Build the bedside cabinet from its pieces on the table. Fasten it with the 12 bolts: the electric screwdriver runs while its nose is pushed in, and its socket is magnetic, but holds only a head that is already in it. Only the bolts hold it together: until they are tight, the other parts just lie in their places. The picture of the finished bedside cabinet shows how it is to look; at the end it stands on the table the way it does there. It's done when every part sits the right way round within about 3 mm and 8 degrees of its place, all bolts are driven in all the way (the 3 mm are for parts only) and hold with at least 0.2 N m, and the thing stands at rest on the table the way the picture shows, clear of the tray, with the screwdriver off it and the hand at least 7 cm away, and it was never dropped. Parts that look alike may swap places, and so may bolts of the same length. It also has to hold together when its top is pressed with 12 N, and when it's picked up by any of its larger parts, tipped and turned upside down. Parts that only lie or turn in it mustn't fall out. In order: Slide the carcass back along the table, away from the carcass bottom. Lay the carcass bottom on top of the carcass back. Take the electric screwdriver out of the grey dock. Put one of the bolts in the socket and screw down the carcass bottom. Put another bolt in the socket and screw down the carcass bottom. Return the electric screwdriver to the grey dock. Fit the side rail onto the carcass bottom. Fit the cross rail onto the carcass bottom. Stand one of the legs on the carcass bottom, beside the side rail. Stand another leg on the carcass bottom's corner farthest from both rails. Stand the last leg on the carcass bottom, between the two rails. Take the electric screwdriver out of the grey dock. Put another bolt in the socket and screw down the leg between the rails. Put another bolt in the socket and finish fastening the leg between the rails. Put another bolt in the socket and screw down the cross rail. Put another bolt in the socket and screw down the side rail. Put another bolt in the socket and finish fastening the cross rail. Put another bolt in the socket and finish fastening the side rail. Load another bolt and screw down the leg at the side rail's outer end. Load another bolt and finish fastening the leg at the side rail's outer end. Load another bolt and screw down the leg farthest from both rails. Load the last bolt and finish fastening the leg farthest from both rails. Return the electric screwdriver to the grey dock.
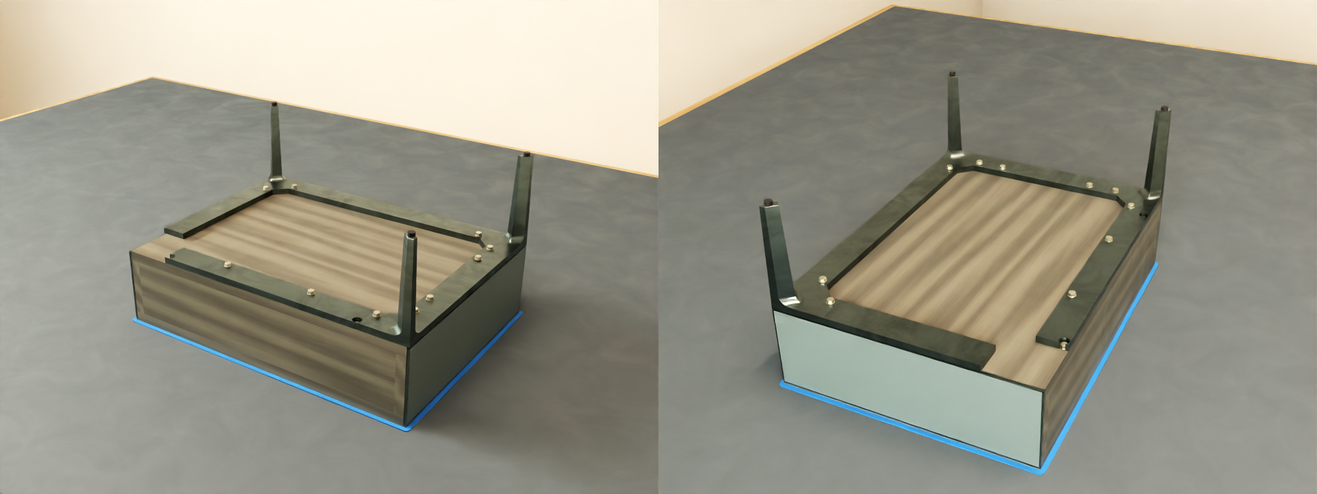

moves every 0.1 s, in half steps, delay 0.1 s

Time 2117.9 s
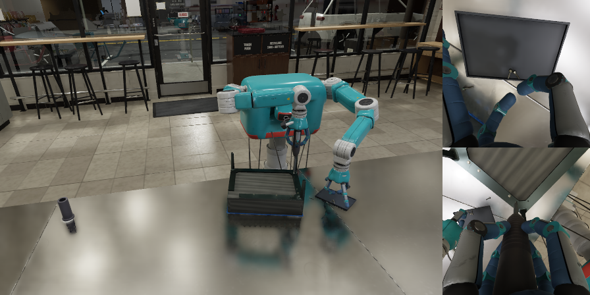C527 R577637529501600502518498598025t500481622i518500622m500519622r481500622e505590538 L617685503499600500600501509008t500511611i596500609m500490611r404500609e660611558

Ri467502477m497464473r534502476
Ri467502477m497464473r534502476
Ri467502477m497464473r534502476
Ri467502477m497464473r534502476
Ri467502477m497464473r534502476
Ri467502477m497464473r534502476
Ri467502477m497464473r534502476
Ri467502477m497464473r534502476
Ri467502477m497464473r534502476
Ri467502477m497464473r534502476
Ri467502477m497464473r534502476
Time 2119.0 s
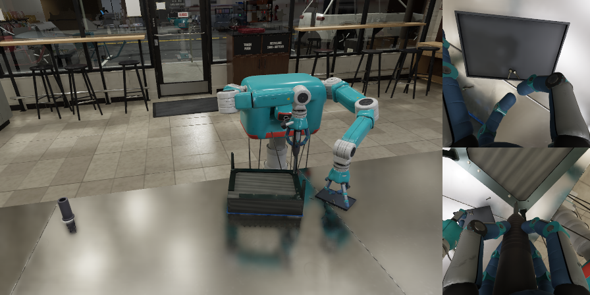C527 R577637529501600502518498598025t500481622i518500622m500519622r481500622e505590538 L617685503499600500600501509008t500511611i596500609m500490611r404500609e660611558

Ri467502477m497464473r534502476
R500500504i467502477m497464473r534502476
R500502504i467502477m497464473r534502476
R500500504i467502477m497464473r534502476
R501498503i467502477m497464473r534502476
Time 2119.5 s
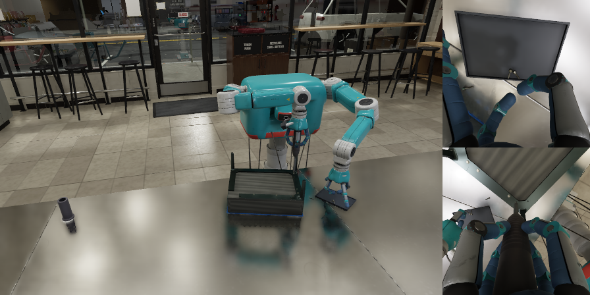C527 R577638530501600502518498598025t500481622i518500622m500519622r481500622e505591538 L617685503499600500600501509008t500511611i596500609m500490611r404500609e660611558

R501498503i467502477m497464473r534502476
R501498503i467502477m497464473r534502476
R498498504i467502477m497464473r534502476
R498498504i467502477m497464473r534502476
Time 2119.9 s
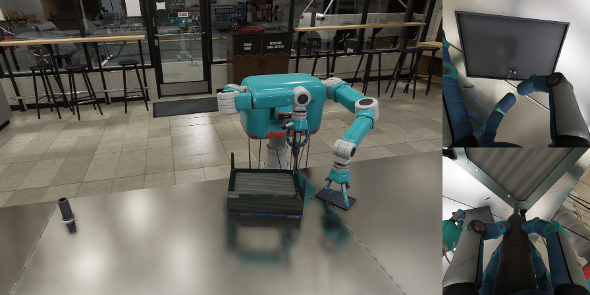C527 R577638530501600502518498598025t500481622i518500622m500519622r481500622e505591538 L617685503499600500600501509008t500511611i596500609m500490611r404500609e660611558

R501498503i467502477m497464473r534502476
R501500503i467502477m497464473r534502476
R501504503i467502477m497464473r534502476
R499496502i467502477m497464473r534502476
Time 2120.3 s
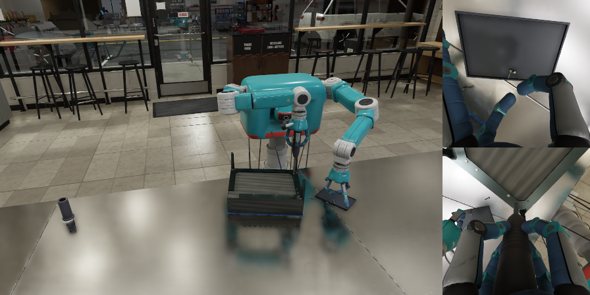C527 R577638530501600501518498598025t500481622i518500622m500519622r481500622e505591538 L617685503499600500600501509008t500511611i596500609m500490611r404500609e660611558

Ri467502477m497464473r534502476
Ri467502477m497464473r534502476
Ri467502476m497464473r534502475
Ri467502476m497464473r534502475
